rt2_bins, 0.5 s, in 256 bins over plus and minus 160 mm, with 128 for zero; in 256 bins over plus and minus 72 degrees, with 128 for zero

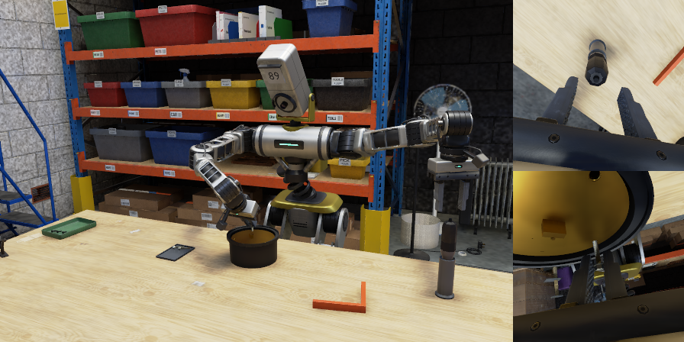R 396 -26 106, -71 1 -71, -4 -100 3, 13. L 460 573 250, 0 0 -100, 50 -86 0, 50. Base. Camera 1634 596 602, -88 -42 -23, -43 90 -3

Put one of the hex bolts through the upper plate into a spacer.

0 128 127 124 128 128 128 254 128 128 128 128 128 128 140 128 128 128
